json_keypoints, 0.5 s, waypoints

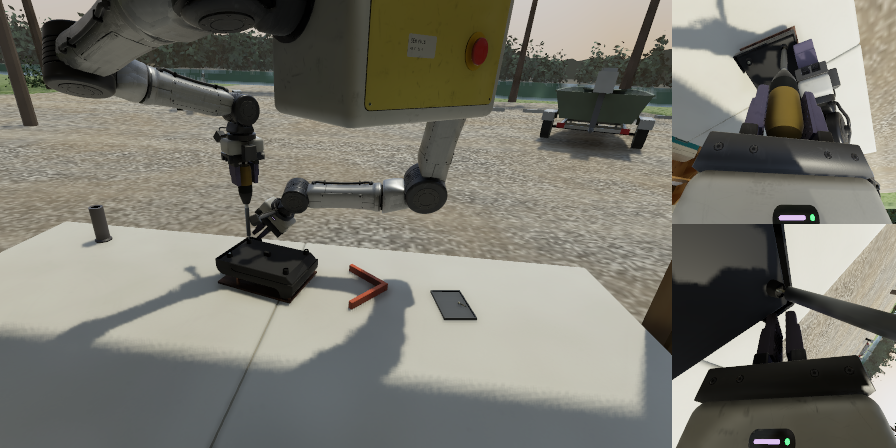R 463 -3 847, 58 35 -74, 64 37 67, 8. L 453 39 1014, 0 -1 -100, 0 -100 1, 37. Base. Camera -399 413 1287, 72 -57 -40, -61 -79 3
{"right": {"points": [393.5, -44.4, 936.1, 453.5, -8.1, 837.7, 471.7, 2.4, 856.8]}, "left": {"points": [453.2, 39.7, 1134.2, 453.6, 10.8, 1014.4, 453.4, 67.4, 1014.1]}, "base": [0.0, 0.0, 0.000]}

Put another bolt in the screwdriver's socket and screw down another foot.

{"right": {"points": [392.7, -43.8, 931.4, 452.1, -8.2, 832.3, 471.3, 2.7, 852.2]}, "left": {"points": [454.4, 41.1, 1127.9, 453.5, 16.6, 1008.1, 453.4, 63.3, 1007.7]}}
